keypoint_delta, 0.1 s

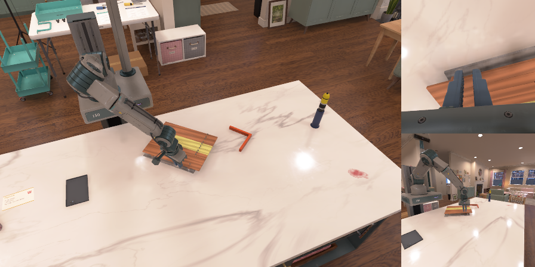R -114 971 783, 15 98 16, -79 2 61, 12. Base. Camera 1047, -1 70 71, 100 1 0

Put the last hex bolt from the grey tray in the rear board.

R462499496478506470481506474 B500500500
